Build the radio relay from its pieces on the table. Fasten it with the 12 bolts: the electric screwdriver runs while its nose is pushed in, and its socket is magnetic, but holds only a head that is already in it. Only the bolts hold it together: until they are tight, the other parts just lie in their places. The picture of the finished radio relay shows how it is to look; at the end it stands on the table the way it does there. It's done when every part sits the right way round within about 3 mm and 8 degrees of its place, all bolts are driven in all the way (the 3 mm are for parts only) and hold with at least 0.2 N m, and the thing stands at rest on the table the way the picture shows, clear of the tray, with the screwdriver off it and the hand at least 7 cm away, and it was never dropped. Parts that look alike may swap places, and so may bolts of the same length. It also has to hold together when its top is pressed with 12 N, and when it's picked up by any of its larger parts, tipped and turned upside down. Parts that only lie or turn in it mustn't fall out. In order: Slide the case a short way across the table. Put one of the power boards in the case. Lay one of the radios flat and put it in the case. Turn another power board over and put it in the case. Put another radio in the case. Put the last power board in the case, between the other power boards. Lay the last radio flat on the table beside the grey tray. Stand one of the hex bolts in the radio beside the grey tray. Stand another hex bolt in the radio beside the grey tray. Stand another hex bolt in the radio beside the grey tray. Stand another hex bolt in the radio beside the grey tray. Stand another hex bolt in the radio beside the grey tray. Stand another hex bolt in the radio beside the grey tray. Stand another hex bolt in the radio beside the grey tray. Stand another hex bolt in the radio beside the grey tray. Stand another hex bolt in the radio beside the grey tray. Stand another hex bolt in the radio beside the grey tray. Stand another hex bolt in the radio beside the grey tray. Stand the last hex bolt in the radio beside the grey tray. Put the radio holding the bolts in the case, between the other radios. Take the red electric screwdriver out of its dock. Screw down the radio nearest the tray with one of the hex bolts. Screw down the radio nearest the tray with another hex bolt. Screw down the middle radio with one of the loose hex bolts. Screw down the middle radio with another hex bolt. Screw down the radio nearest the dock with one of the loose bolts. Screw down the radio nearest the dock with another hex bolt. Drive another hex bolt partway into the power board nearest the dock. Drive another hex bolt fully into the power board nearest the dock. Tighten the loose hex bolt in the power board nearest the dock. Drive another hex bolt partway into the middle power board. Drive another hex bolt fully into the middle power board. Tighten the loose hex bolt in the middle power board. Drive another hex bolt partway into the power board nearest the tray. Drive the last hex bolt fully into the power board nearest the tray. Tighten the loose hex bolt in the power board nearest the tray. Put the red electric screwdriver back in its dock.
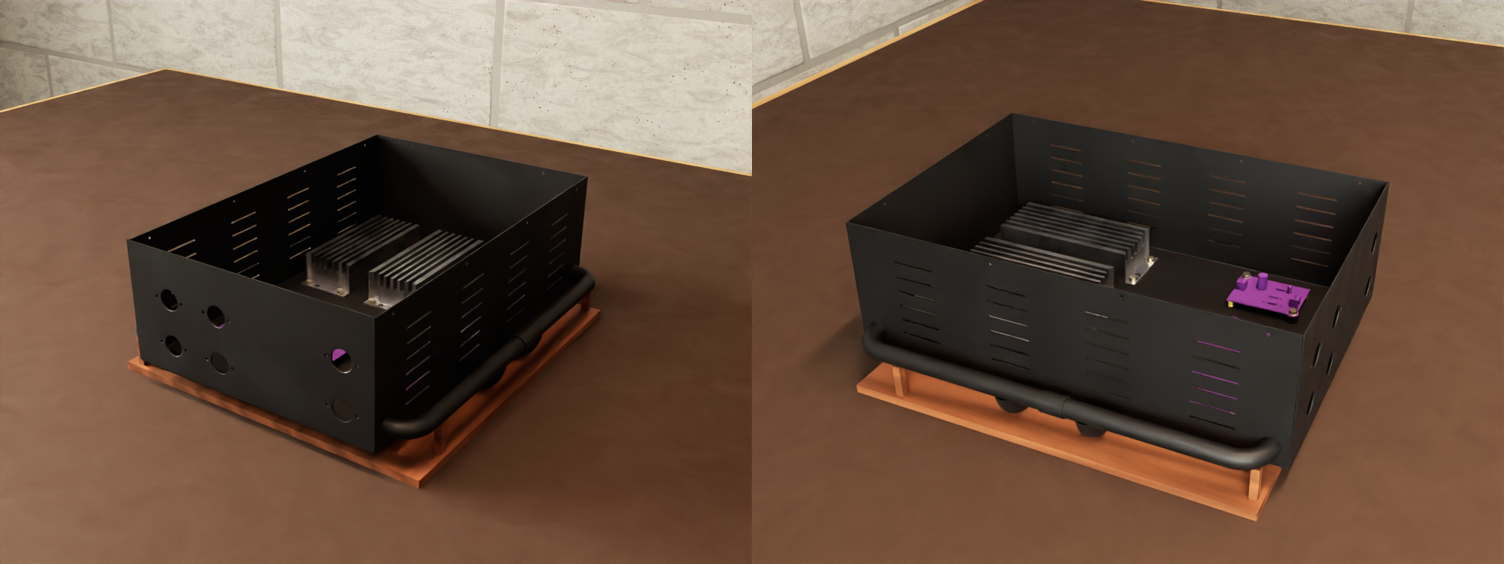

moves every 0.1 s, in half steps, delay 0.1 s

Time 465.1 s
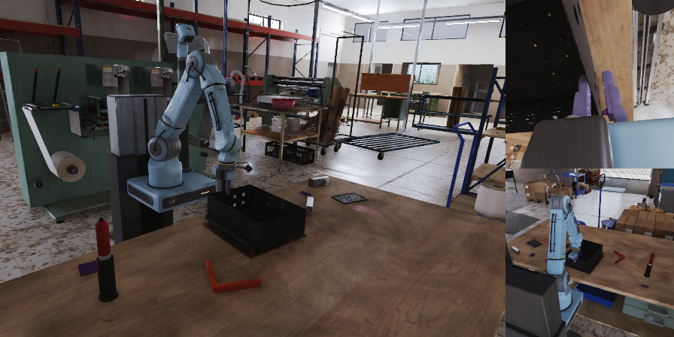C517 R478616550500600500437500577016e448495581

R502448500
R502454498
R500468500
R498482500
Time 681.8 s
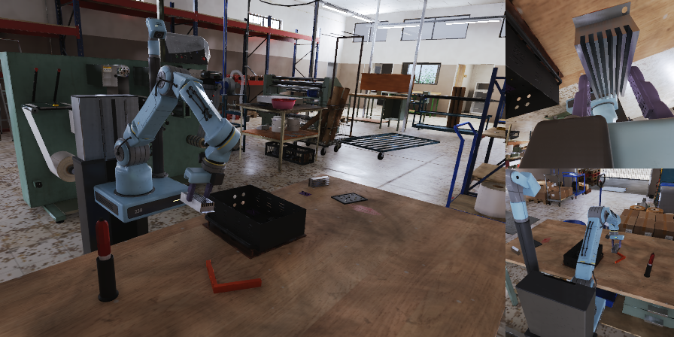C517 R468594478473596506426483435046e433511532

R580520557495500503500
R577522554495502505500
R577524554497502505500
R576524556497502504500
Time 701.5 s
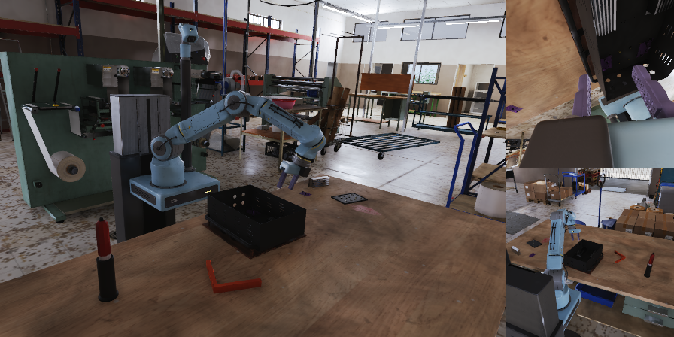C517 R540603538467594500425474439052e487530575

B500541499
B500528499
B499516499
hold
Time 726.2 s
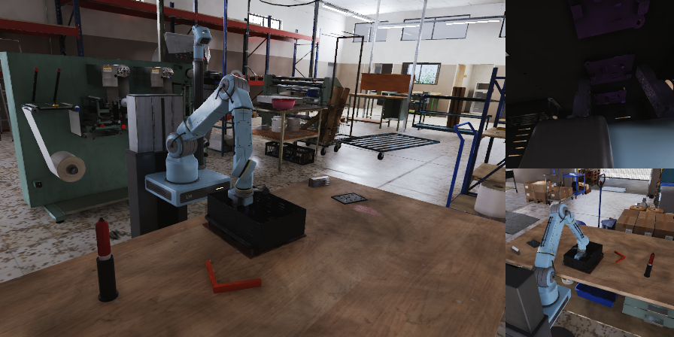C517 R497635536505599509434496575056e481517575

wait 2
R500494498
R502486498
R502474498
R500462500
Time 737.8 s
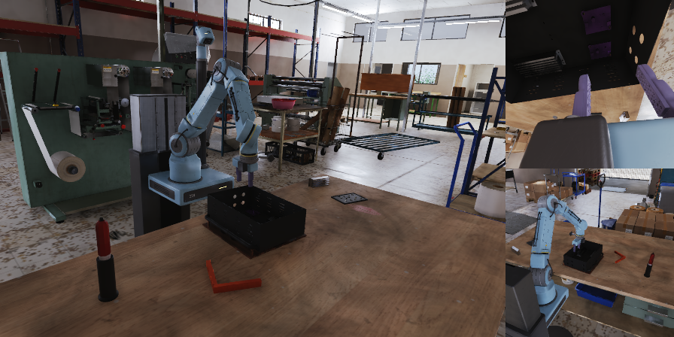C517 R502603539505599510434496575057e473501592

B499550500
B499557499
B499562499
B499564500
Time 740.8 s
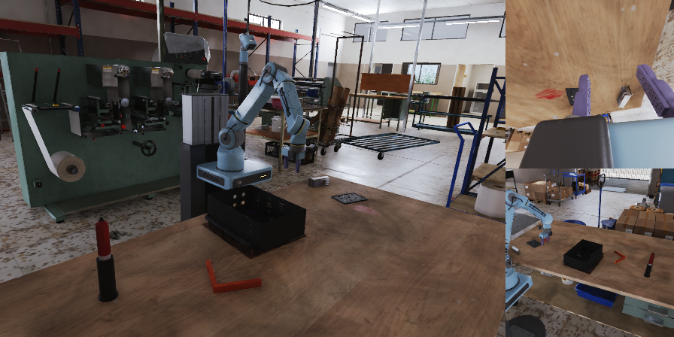C517 R552603591505599509434496575057e525501645

R502502509500490500500
R507504516500482500500
R512506523500474500500
R513508527498468500500
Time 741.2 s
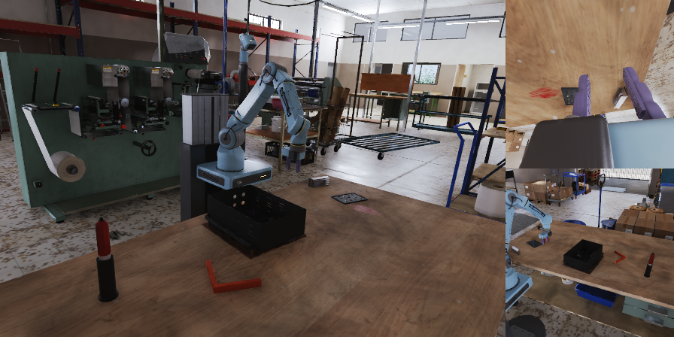C517 R552604593505599510429496570041e524501646

R513508529498466502500
R515508529498464502500
R515508529498464500500
R515506529500466500500
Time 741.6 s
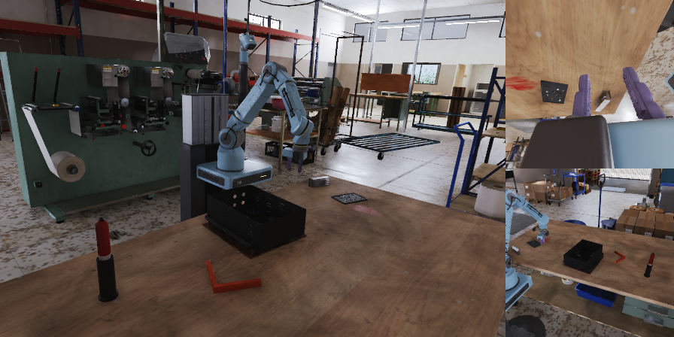C517 R556605600502600509413497550041e525500648

R516506532500464500500
R516508532498464500500
R516508532498464500500
R514508531498464500500
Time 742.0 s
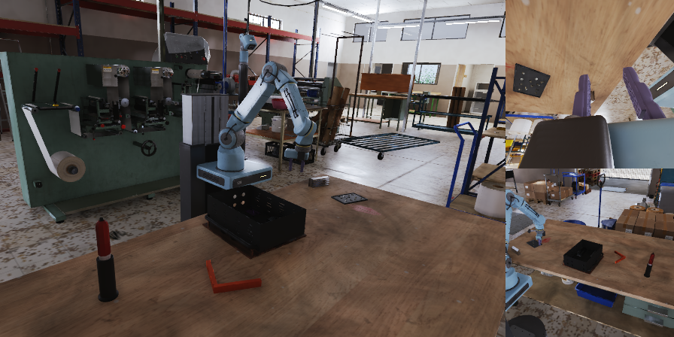C517 R559607606500600509403497525041e525499650

R514508531498464500500
R514508531500466500500
R514508531500464500500
R515508529498464500500
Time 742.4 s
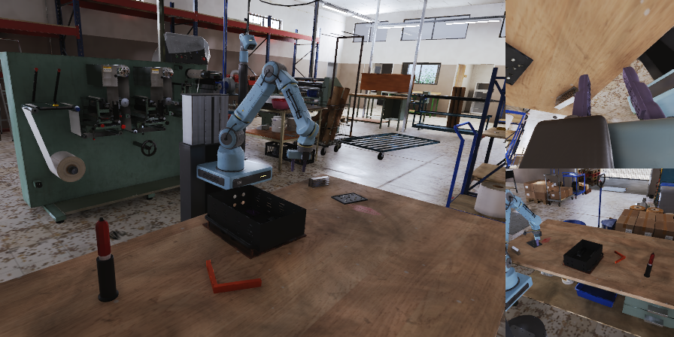C517 R562609613498600507400498497041e525499652

R516506530498464500500
R516506530498464500500
R515506529500464500500
R514506531500464500500
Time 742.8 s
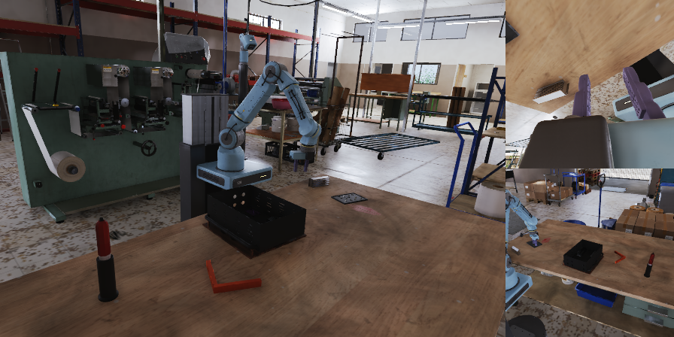C517 R565610620496600505405498470041e526499654

R516506532498464498500
R516506532498464498500
R514508531500464500500
R514510531500464500500
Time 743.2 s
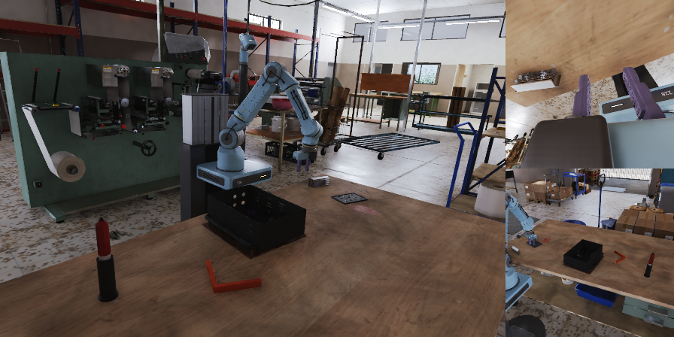C517 R569611626496600503416498445041e527499655

R515508529498466498500
R515506529498464498500
R515508529500464498500
R512508531500466500500
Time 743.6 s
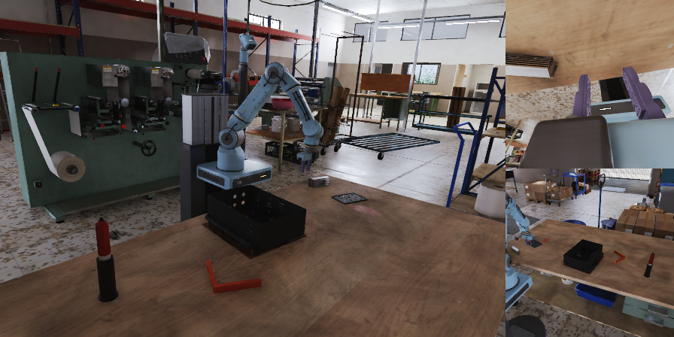C517 R572613633496600502435498424041e528499657

R514508531500466500500
R516510532500464498500
R516510530500464498500
R515506529500464498500
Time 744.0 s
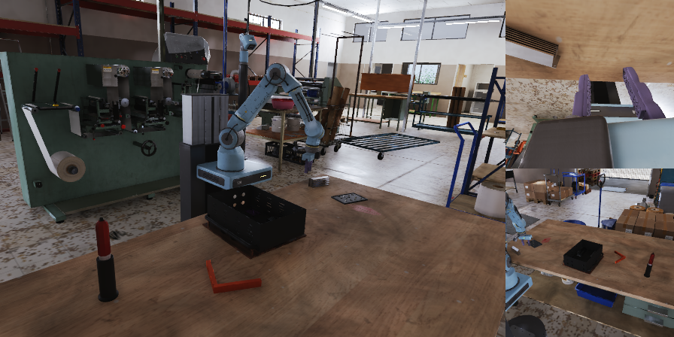C517 R575615640496600501457499410041e530500658

R516506532500464498500
R516508532500464498500
R516508530500464498500
R516506530500464498500
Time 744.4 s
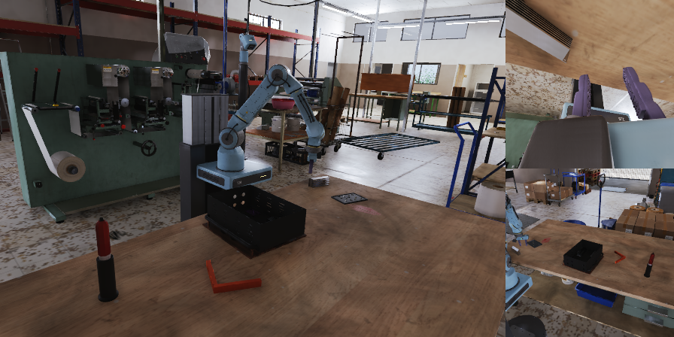C517 R579617647497600500483500401041e531501659

R516506530500464498500
R516506532500464498500
R515506529500466498500
R514508531500466498500
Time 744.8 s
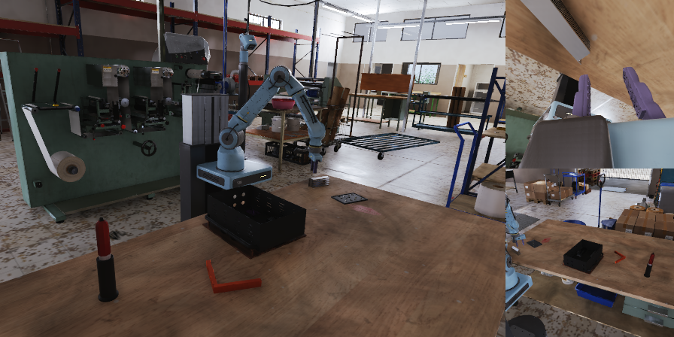C517 R582618653499600500511500401041e533502660

R514510531500466500500
R513508527500468500500
R512506523500472498500
R509504516500480498500
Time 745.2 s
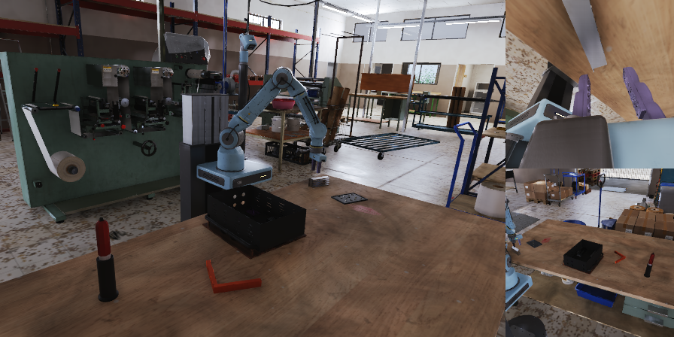C517 R585620660499600500536500407041e536504661

R504502511500490500500
R501500504502496500500
hold
R500500498500500500500
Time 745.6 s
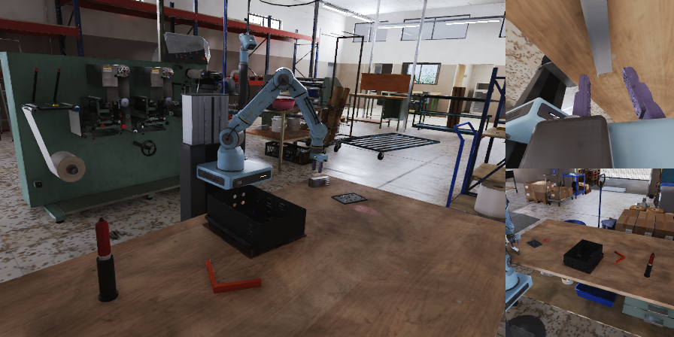C517 R586621663500600500545500411041e537505661

hold
hold
R500500500
hold
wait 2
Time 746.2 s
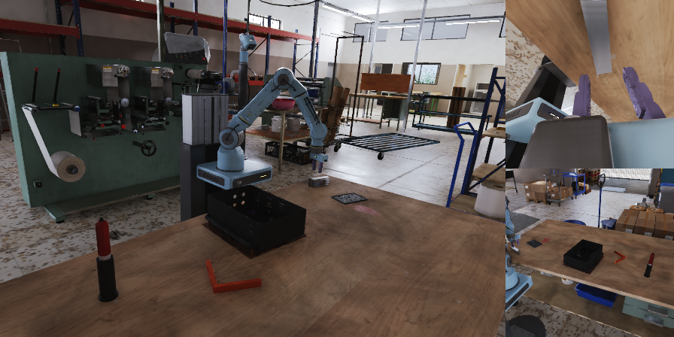C517 R586621662500600500545500411041e537505661

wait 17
R500500500500500500494
R504504501
R509510504
R521522508
R529532510
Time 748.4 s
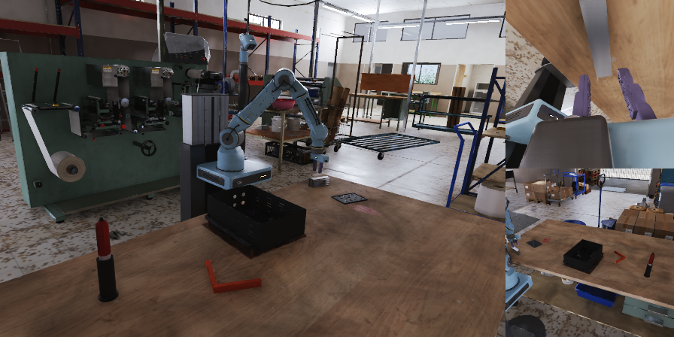C517 R588622663500600500545500411035e538506661

R527538507
R519540506
R511532504
R504522499
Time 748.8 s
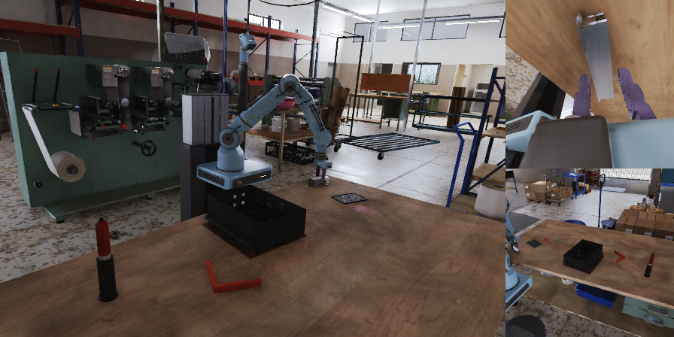C517 R593631665500600500545500411035e545512661

R501514496
R501512496
hold
R500502500500500500488
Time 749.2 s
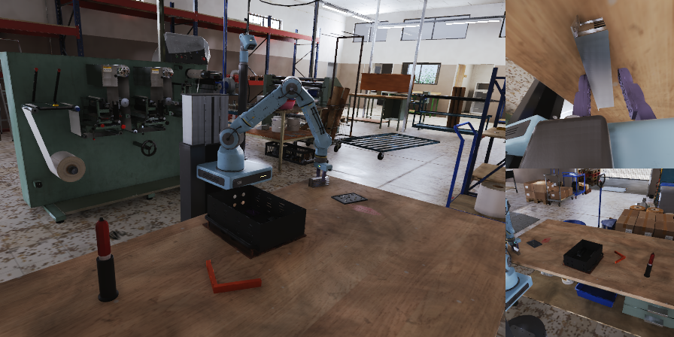C517 R593634664500600500545500411035e548515661

hold
hold
R500500500500500500494
hold
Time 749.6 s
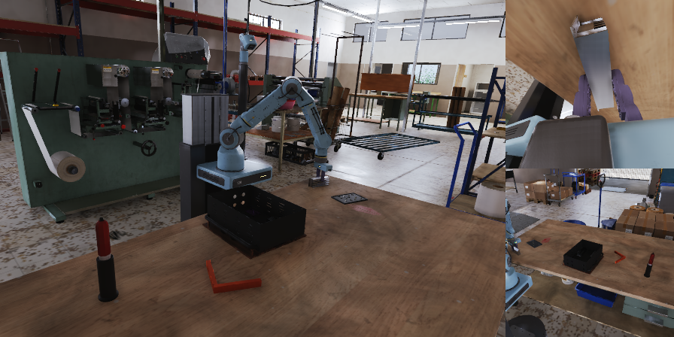C517 R593634664500600500545500411026e548515661

hold
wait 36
R500494500
R502484500
R502470498498500500500
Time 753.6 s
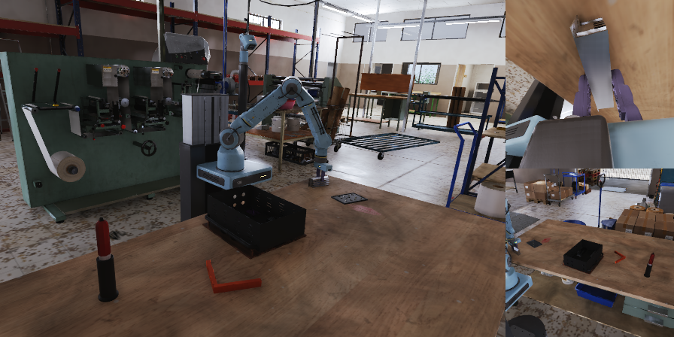C517 R593633664500600500545500411026e548515661

R505456495493498496500
R507462487485498493500
R508486479478498487500
R512504472471498484500
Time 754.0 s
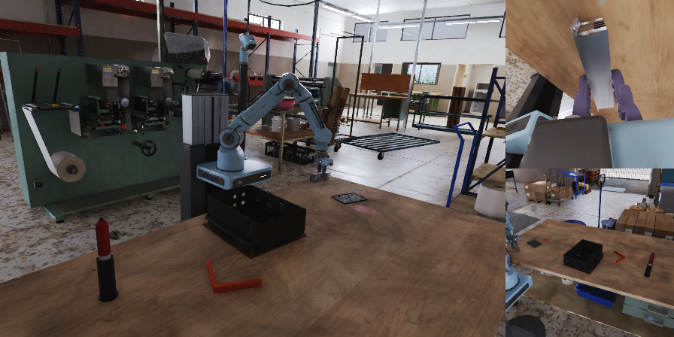C517 R594626663502600494546494411026e544510665

R513508468469498484500
R513508468467498483500
R513510468467498483500
R514508470467496481500
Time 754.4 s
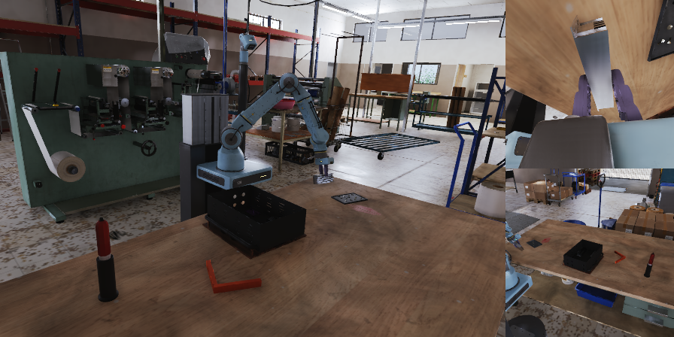C517 R597628656514595473545469416026e546511681

R514508470467496481500
R514506472467498483500
R512506472467498481500
R510506471467498481500
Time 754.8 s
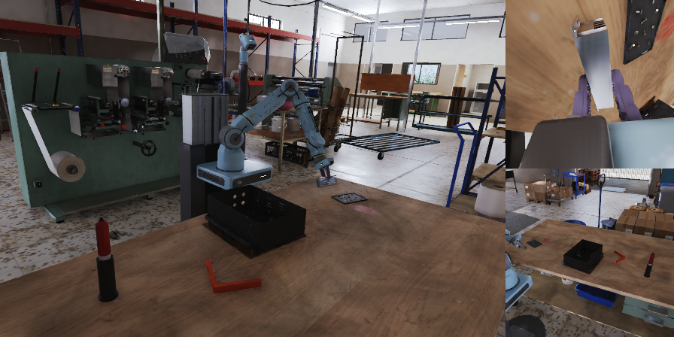C517 R600630649527583452541445428026e550522707

R511504476469498482500
R510508480475498485500
R507518487484498491500
R501526494
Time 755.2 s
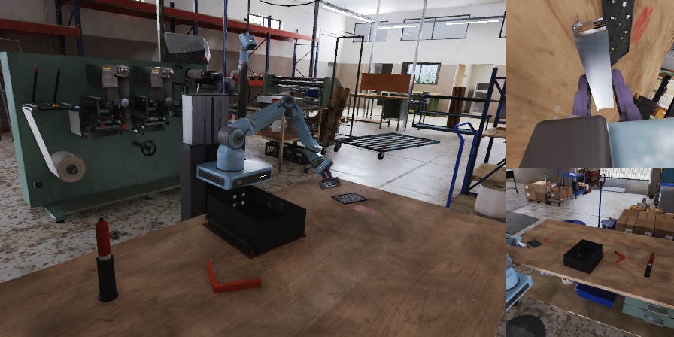C517 R603631644538567436534426442026e552546732

R500522498
R498514500496500497500
R498508502491500494500
R497506504485500493500
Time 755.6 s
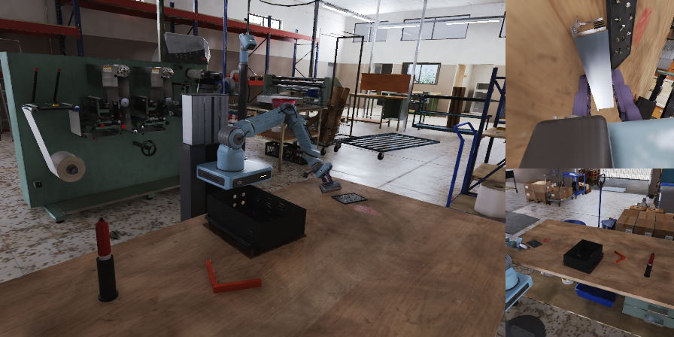C517 R603636643539564434532423445026e553556736

R498506502482500490500
R498504502482500490500
R499504504484500491500
R499504504487500491500
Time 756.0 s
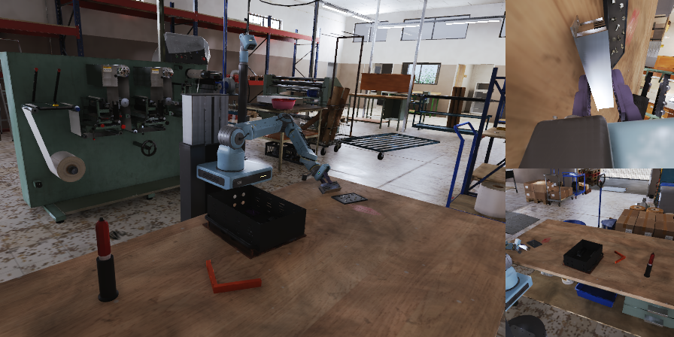C517 R602637643543553427527415455026e549573746

R499504504489500494500
R497502504491500496500
R497502504491500496500
R500500502493500496500
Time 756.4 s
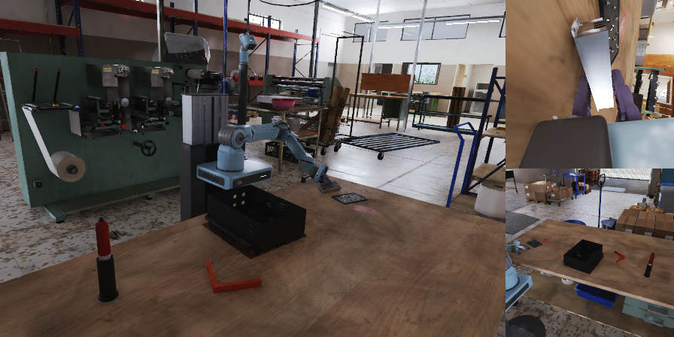C517 R602638644546544423522410462026e545585751

R500500500
R500500500500500500516
hold
hold
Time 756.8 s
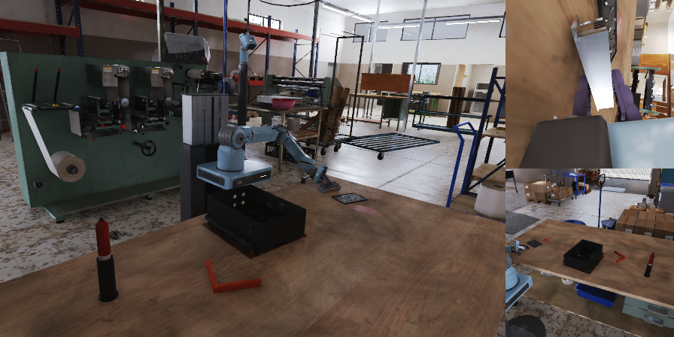C517 R602638644546541421521409465027e543588752

hold
hold
R498502502
R495502503
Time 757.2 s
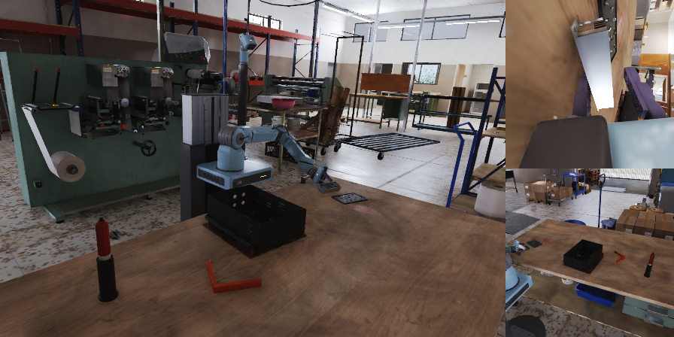C517 R602638644546541421521409465042e543588752

R495502507
R494500509
R494500511
R494498511
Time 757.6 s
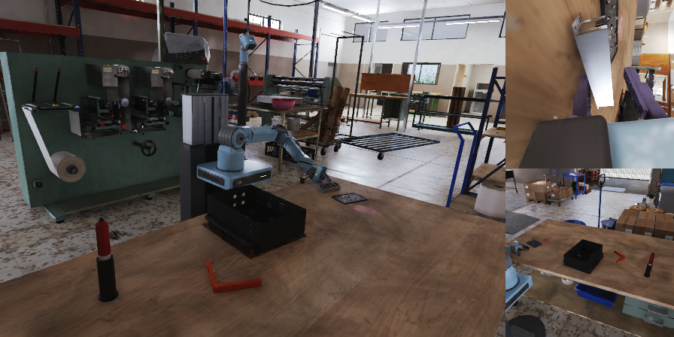C517 R601639646546541421521409465042e542589753

R493498513
R491494513
R489488514
R491484515
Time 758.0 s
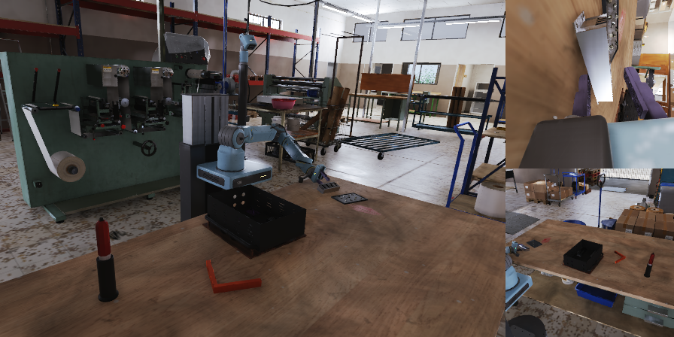C517 R600638648546541421521409465042e539588755

R493482513
R495486507
R497494504
hold
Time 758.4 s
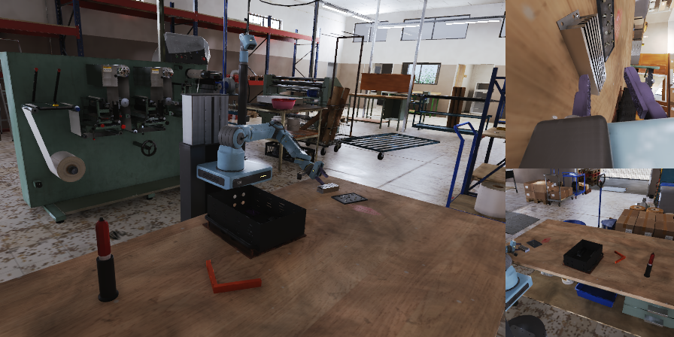C517 R598635651546541421521409465042e537584757

hold
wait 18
R500498500
R500492500
R498482500
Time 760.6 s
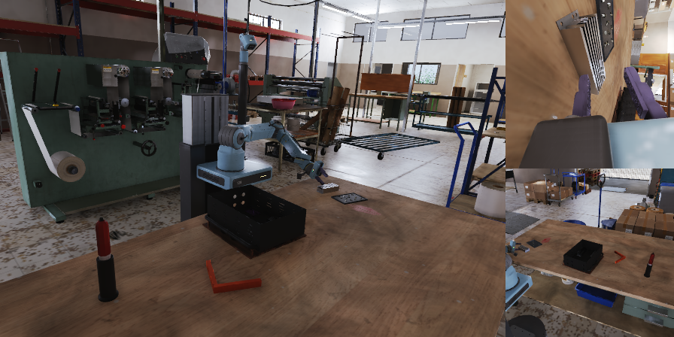C517 R598634651546541421521409465042e537584758

R500472500
R502466500
R502472500
R500484500
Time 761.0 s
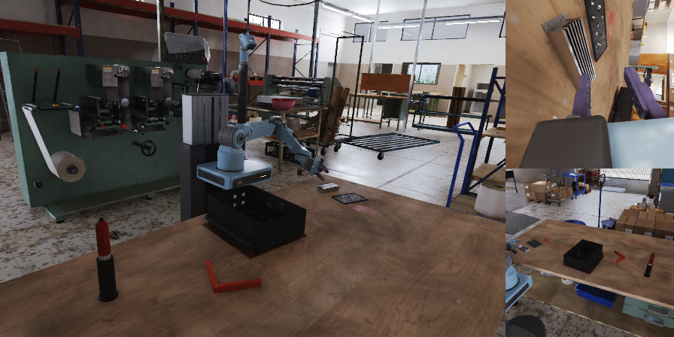C517 R598628651546541421521409465042e537578758

R500492500
hold
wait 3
B500501500
B500509500
